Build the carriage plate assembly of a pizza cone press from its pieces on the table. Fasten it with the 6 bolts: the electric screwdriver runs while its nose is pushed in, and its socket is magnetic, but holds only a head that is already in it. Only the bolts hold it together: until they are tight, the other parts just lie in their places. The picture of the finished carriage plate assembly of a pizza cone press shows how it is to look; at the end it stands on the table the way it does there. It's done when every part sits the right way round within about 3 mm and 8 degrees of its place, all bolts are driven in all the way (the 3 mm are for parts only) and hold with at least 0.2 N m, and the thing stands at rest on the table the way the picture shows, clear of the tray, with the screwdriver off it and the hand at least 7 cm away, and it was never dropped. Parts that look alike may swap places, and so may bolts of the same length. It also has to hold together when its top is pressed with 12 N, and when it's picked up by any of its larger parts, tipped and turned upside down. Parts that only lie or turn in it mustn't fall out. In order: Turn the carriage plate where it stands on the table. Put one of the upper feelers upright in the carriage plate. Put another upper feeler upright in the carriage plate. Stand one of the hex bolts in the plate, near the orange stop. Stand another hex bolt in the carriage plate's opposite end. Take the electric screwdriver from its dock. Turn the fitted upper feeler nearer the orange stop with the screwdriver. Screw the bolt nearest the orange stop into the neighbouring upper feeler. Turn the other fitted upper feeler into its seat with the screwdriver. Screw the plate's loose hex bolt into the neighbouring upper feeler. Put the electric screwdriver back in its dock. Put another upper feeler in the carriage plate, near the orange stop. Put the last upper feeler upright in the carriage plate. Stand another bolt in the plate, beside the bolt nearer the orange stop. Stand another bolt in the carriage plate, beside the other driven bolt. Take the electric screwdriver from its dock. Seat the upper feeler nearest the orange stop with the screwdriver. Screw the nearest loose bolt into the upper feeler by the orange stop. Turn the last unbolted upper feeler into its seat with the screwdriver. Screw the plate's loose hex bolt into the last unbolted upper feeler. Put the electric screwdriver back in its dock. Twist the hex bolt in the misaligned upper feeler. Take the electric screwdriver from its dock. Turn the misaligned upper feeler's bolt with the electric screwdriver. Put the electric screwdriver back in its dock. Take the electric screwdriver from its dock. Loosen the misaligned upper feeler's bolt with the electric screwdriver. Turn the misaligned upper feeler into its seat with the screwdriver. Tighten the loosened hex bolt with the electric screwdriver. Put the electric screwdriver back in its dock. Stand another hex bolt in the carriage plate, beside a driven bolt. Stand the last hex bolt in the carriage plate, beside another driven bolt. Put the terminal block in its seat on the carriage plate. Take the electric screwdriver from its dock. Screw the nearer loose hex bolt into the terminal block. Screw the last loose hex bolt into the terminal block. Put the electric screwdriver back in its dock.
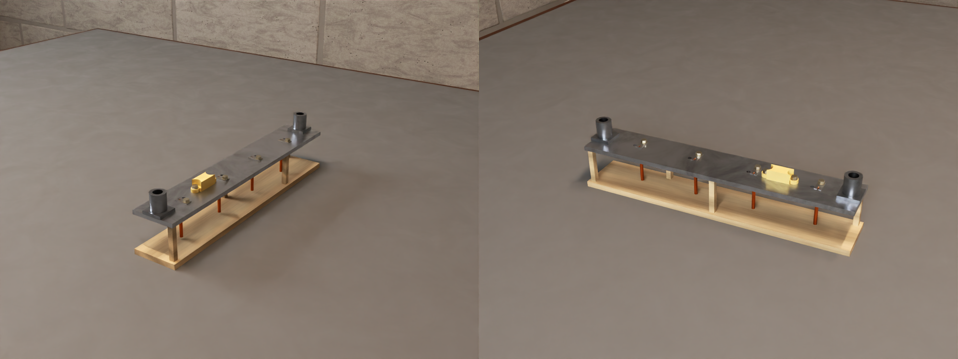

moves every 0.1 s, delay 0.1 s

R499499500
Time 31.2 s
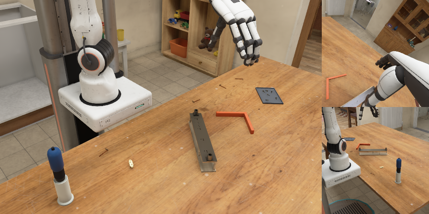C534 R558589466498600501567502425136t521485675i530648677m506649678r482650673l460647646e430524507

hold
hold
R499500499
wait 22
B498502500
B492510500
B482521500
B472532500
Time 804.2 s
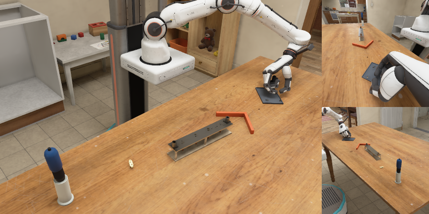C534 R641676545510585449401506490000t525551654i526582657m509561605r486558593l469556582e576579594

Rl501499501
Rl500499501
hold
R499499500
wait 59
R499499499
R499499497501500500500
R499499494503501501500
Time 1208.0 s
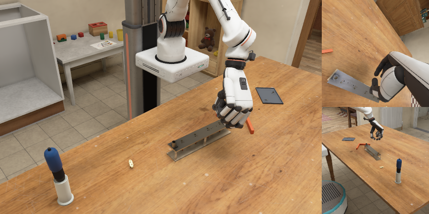C534 R553648448455589512539531414000t524551655i526582657m509561604r486557593l470556584e531539559

R497503507490503503500
R496503506490502502500
R496503506491502501500
R496503505492502500500
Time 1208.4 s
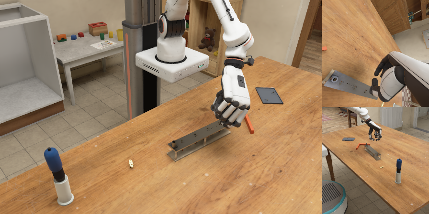C534 R551649450452588500534519408000t524551655i526583657m509562605r486557594l470556584e531536565

R496503505492501498500
R496503505492500497500
R495503505493500496500
R495503505494500495500
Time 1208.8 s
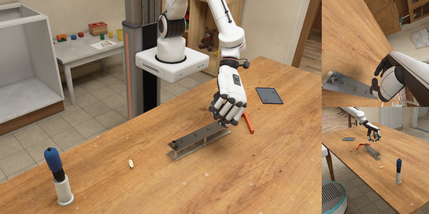C534 R550650451454588491533508406000t524551655i526583657m509562605r486557594l470556584e530533569

R495503505494500494500
R495503505495500493500
R493505506498498492500
R491506506499496490500
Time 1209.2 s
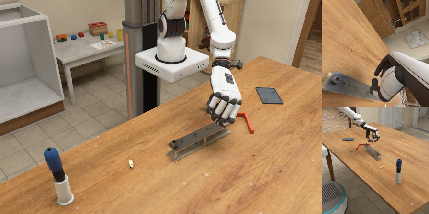C534 R548652452462591483534497406000t524551655i526583657m509562605r486557594l470556584e527531572

R490507507501492490500
R489509509504488492500
R489508509504487493500
R490508509505487492500
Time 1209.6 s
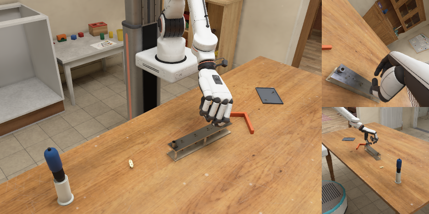C534 R545656456478596481547494412000t524551655i526583657m509562605r486557594l470556584e522530574

R491508507506489491500
R492508505507493491500
R494506503508497492500
R496505503509500494500
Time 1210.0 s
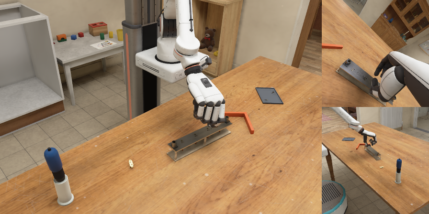C534 R542660459493599488558494419000t524551655i526583657m509562605r486557594l470556584e517531571

R496504502509501496500
R495505502508501497500
R496506502505501498500
R499505501
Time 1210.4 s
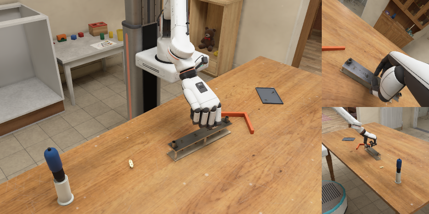C534 R541662460498600500557501418000t524551655i526583657m509562605r486557594l470556584e515533566

R500503501
hold
hold
hold
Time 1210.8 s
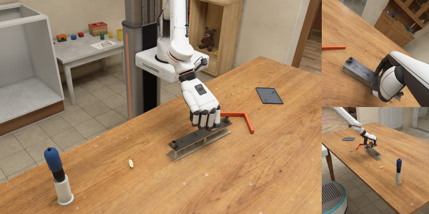C534 R541664460499600501557502418000t524551655i526583657m509562605r486557594l470556584e515534565

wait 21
R501499501
R503500503
R506501505
R509503507
R510505508
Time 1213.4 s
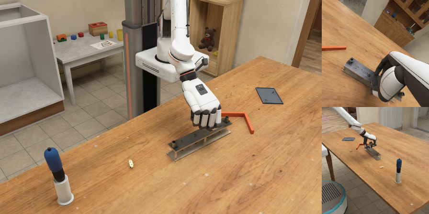C534 R542665461499600501557502418000t524551655i526583657m509562605r486557594l470556584e516534565

R507505506
R502505503
R500505501
R500504501
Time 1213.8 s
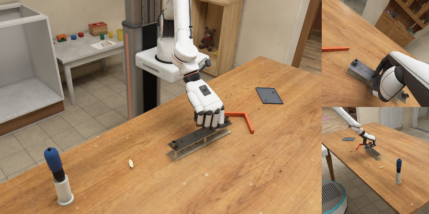C534 R545667463499600501557502418000t524551655i526583657m509562605r486557594l470556584e517534565

R500503501
R500502501
hold
hold
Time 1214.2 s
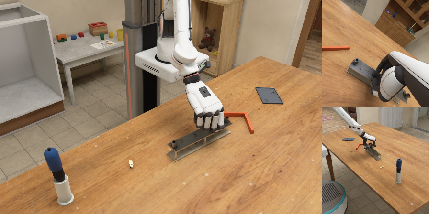C534 R545669463499600501557502418000t524551655i526582656m509562605r486557594l470556584e517534564

hold
hold
hold
R500501501500499501500
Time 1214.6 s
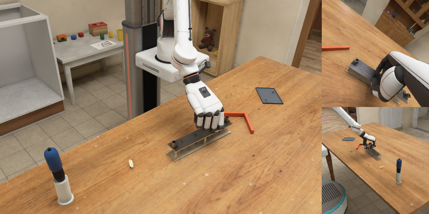C534 R545669463499600501557502418000t524551655i526582656m508562605r486557594l470556584e517534564

Rt500504500i500498501
Rt500505500i500496501
R500500502t500505500i500496501
Rt500504500i500495500
